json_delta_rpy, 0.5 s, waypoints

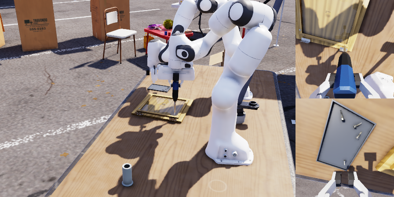R 571 -296 64, 0 0 -100, -31 95 0, 13. L 340 99 217, 0 -1 -100, -98 -18 0, 32. Camera 34 1705 901, 25 -87 -43, -96 -28 0

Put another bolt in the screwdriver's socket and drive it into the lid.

{"right": {"position": {"x": -1.0, "y": 0.0, "z": -5.4}, "rotation": {"roll": 0.1, "pitch": -0.2, "yaw": -0.3}}, "left": {"position": {"x": 1.7, "y": 0.5, "z": -6.7}, "rotation": {"roll": 0.3, "pitch": 0.6, "yaw": -0.4}, "grip": 0.00}}
